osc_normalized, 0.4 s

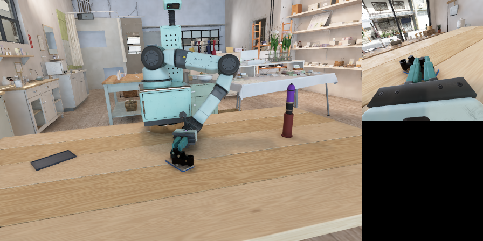R 389 -9 52, 86 -51 -3, -51 -86 0, 14. Camera 1149 -133 392, -94 18 -29, 20 98 -6

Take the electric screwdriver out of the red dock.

[-0.024, 0.012, 0.034, 0.000, 0.000, 0.000, 0.50]
